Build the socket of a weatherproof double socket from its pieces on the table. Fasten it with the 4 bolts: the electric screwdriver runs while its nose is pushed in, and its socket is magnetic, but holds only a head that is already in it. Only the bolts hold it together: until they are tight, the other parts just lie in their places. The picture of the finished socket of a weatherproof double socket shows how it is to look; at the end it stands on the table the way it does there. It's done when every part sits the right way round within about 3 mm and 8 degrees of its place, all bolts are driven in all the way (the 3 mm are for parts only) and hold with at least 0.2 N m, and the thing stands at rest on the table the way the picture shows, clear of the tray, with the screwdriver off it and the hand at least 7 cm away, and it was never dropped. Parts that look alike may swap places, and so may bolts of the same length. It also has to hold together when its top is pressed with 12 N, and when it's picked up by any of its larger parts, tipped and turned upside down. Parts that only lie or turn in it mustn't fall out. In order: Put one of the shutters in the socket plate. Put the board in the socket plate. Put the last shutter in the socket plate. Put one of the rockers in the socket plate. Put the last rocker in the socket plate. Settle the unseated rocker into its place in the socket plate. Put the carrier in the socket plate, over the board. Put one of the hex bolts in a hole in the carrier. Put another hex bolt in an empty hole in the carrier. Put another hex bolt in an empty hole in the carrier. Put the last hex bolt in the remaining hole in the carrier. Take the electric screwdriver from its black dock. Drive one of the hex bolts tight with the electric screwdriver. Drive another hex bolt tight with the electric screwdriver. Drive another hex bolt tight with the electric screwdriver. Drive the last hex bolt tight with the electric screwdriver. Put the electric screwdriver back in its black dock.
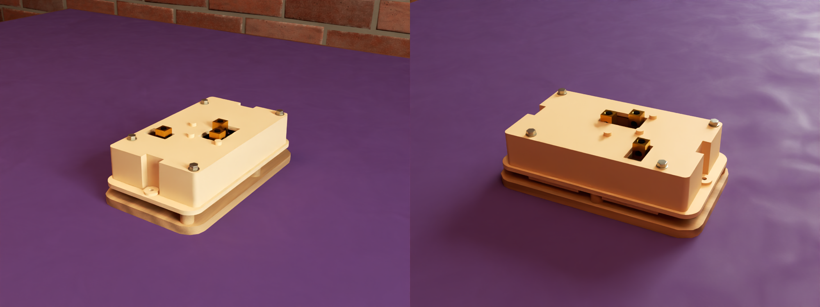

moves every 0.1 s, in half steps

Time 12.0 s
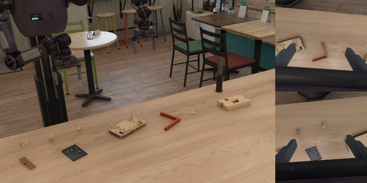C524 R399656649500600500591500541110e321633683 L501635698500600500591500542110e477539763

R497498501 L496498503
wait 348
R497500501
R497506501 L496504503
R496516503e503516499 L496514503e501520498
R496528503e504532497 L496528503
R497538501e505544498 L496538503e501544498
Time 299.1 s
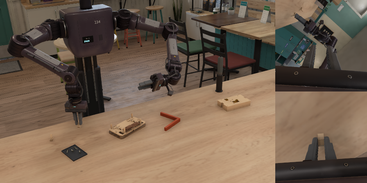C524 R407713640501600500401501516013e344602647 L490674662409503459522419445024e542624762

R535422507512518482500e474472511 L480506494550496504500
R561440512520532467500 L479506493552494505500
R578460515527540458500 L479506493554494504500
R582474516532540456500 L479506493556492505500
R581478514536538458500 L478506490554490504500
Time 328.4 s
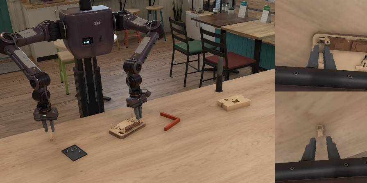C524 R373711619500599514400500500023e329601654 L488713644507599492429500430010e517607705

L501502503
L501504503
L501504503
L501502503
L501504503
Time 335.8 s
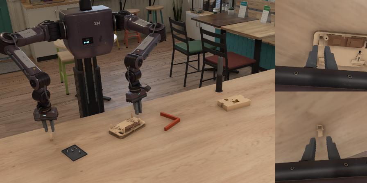C524 R373711619500599514400500500023e329601654 L488705644507599492429500430014e520612708

hold
hold
hold
hold
L501498503
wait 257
R501500503
R501512503
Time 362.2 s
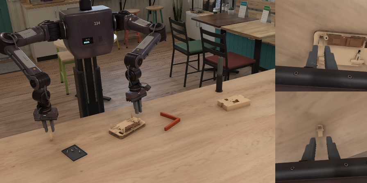C524 R373711619500599514400500500023e329601654 L488704644507599492429500430014e520611708

R503524504e510524494
R503526504
R500524504502500501500
R501520503
R501516503
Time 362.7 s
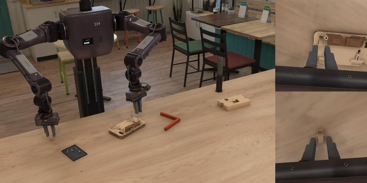C524 R373718619499599515400499499023e331605653 L488704644507599492429500430014e520612708

R501506503498500499500 L501500503
R501500503
hold
R501498503500500500477
hold
hold
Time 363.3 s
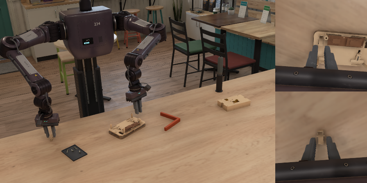C524 R373719619500599514400500499018e331606653 L488704644507599492429500430014e520612708

hold
hold
hold
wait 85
R501486503 L501496503
R500468504 L501490503
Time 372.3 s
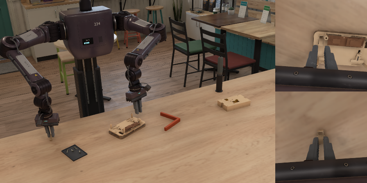C524 R373718619500599514400500499010e330605653 L488704644507599492429500430014e520612708

R504444505500498500500 L501484503
R510424503 L501480503
R535430503498492499500 L506478506e499480497
R568450500496484495500 L512476507e503468499
R590470498494478494500 L523480512
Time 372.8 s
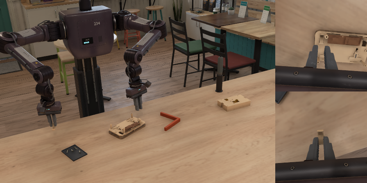C524 R381702619501599512400502493010e330600654 L489699645507599492429500430014e522607709

R596486499493476496500e560492468 L532486517
R601490502491476495500 L536488517
R600494504491476495500 L537492520
R597494504491476495500 L536494522
R599492501491476495500 L539492521
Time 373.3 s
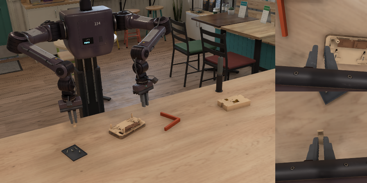C524 R408700619503600506405504470010e346598646 L498696649507599492429500430014e528604715

R599494501491476495500 L538494518
R598494500491476495500 L536494517
R598494500491476495500e584496491 L534494518
R598492503490476497500 L530496516
R598492503490476497500 L526496514
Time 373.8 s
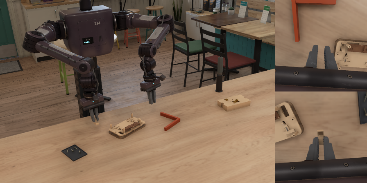C524 R436699619506600499415504448010e368598643 L508695653507599492429499430014e533603722

R598494500490476497500 L524496515
R595496501490476497500 L518496512
R589498502489478499500 L518496509
R567514502492482498500 L514496508
R538534500496490500500 L510496507
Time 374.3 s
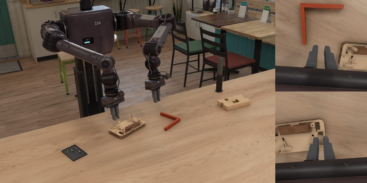C524 R460699619508599492428500431010e390600646 L514695656507599492429499430014e535602726

R514538499498496499500 L506496506
R502528501 L503496504
R496516500 L500498504
hold
hold
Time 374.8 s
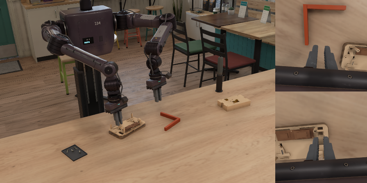C524 R463706619508599491429500430010e393604647 L515694657507599492429500430014e536602727

hold
hold
L497498501
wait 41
R497500501
R497506501499500502500
R496514503
R496518503
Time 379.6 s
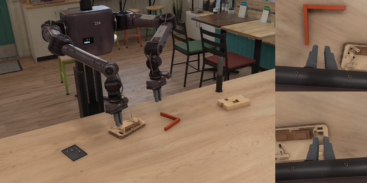C524 R463708619507599491429499430010e394605648 L516694657507599492429500430014e536602727

R498520504
R497518505
R498512504
hold
hold
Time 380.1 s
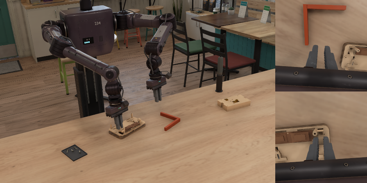C524 R463712619507599491429499430010e395608648 L515694657507599492429500430014e536602727

hold
hold
hold
hold
hold
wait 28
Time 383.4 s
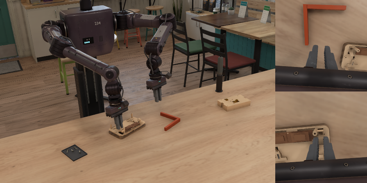C524 R463712619507599491429499430010e395608648 L516694657507599492429500430014e536602727

hold
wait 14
R496500503502500501500
R496502503
R496504503
R498508504
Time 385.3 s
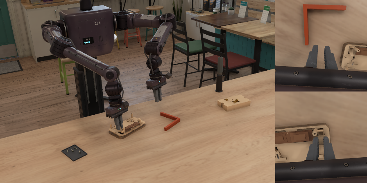C524 R463713619507599492429499430010e396608648 L516694657507599492429500430014e536602727

R498510504
R499508502500500500500
R499508502
R496508503
R496508503
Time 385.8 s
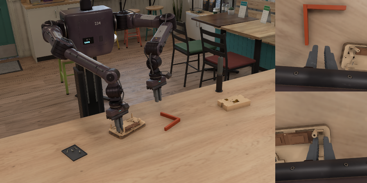C524 R463716619507599492429499430010e397610649 L516694657507599492429500430014e536602727

R496508503
R496508503
R496512503
hold
hold
hold
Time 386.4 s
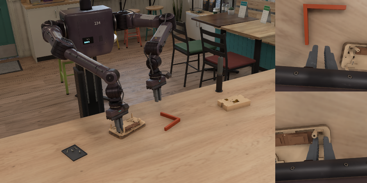C524 R463716619507599491429499430010e397611649 L515694657507599492429500430014e536602727

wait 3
R496510503
R496508503
R496506503
R496504503
hold
hold
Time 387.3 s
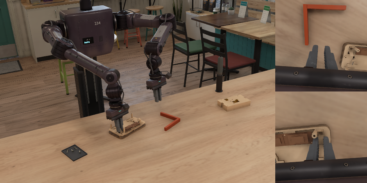C524 R463716619507599492429499430010e397611649 L515694657507599492429500430014e536602727

hold
hold
hold
Re496534503
hold
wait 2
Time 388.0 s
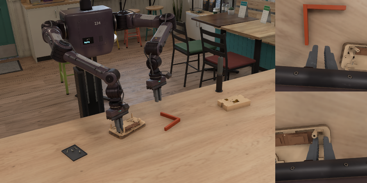C524 R463716619507599492429499430010e396614649 L515694657507599492429500430014e536602727

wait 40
R496502503
R496502503502500501515
R496502503502500501505
R496502503500500500500
hold
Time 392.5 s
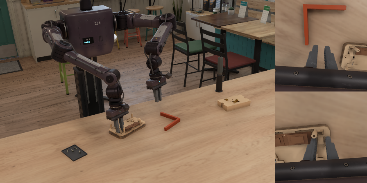C524 R463716619506599492429499430024e396614649 L516694657507599492429500430014e536602727

hold
hold
hold
R496488503
R497474501
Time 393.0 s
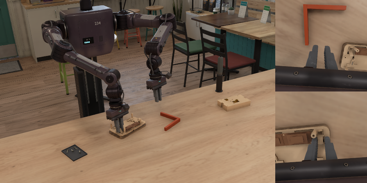C524 R463716620507599492429499430015e395614649 L516694657507599492429500430014e536602727

R497460501
R497452501
R497460501
R497472501
R496484503
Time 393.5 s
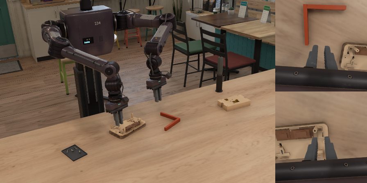C524 R463706619507599492429499430015e393608647 L516694657507599492429500430014e536602727

hold
hold
hold
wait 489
R497496501 L496498500498500499505
R496482503 L483502493
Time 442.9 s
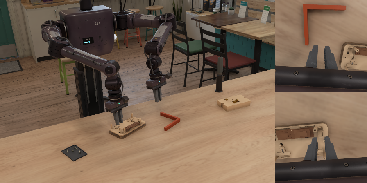C524 R463705619507599492429499430015e393608647 L515694656507599492429499430014e536602727

R491468500 L466506487499500497500
R465466486 L442512476497500496500
R435470472 L423518466497500496497
R415478464 L412520460496500495500
R411484464 L412520462
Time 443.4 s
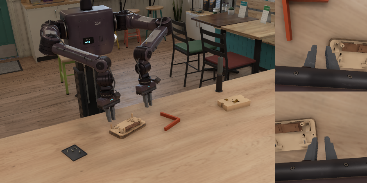C524 R451698614507599492429499430015e381603644 L499699649510599490429500430019e528606715

R421488469 L431526472496500498507e451516451
R437490478 L453534482496500498500
R458494485 L477534492
R473496490 L493528501
R487496495 L501514503
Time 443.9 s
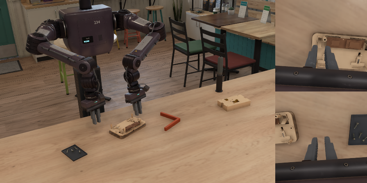C524 R436696607507599492429499430015e368600643 L488707644511599488429500430016e519610708

hold
hold
hold
hold
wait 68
L501504503
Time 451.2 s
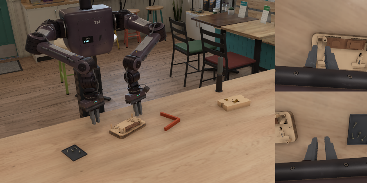C524 R435696607507599492429499430015e368600643 L488708644511599488429499430016e520610708

L502516505498500499500
L501522507
L499522506
L500518504
L501514503
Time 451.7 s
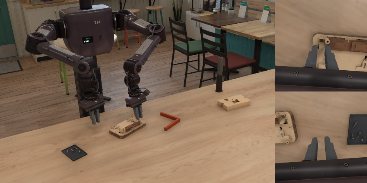C524 R435696607507599492429499430015e368600643 L488713645512599487429499430016e519613708

L499512502
L498512504
L500510504
L501504503
hold
hold
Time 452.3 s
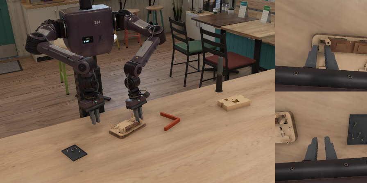C524 R435696607507599492429499430015e368600643 L488716645512599487429499430016e519615708

L499498502498500499484
hold
hold
hold
hold
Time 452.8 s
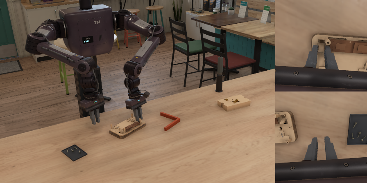C524 R435696607507599492429499430015e368600643 L488716645512598487429499430011e519615708

hold
hold
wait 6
L499496502501500503500
L499494502504500505500
L499494502506500506500
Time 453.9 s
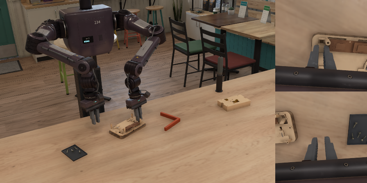C524 R435696607507599492429499430015e368600643 L488716645510599489429499430010e519615708

L501496503507500504500
L501494503505500503500
hold
L501496503
hold
hold
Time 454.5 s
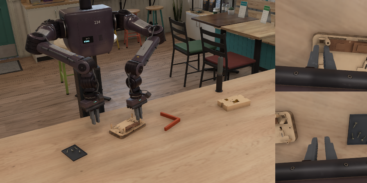C524 R435696607507599492429499430015e368600643 L488715645508599492429500430010e518614707

hold
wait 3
Le500522504
hold
hold
L499498502
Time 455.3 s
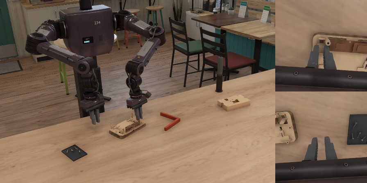C524 R435696607507599492429499430015e368600643 L488715645508599492429500430010e519617708

hold
hold
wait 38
L499500502498500499500
L499502502496500498500
L498504504
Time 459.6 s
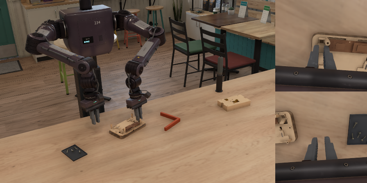C524 R435696607507599492429499430015e368600643 L488715645509599491429500430010e519617708

L498506504
R499498502 L499506502
L499504502
L499502502
hold
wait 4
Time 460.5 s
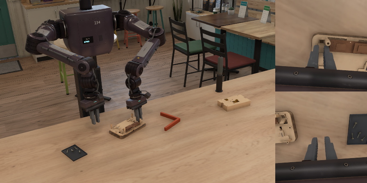C524 R435696607507599492429499430015e368600643 L488716645509599490429500430010e518618708

Le495520504
hold
hold
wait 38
L501500503500500500514
L501500503500500500505
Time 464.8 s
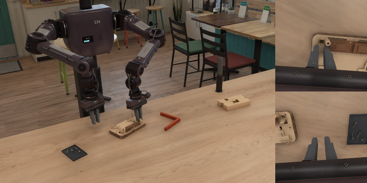C524 R435696607507599492429499430015e368600643 L488716645509599490429500430010e519620709

hold
hold
hold
L499488502
L497472501
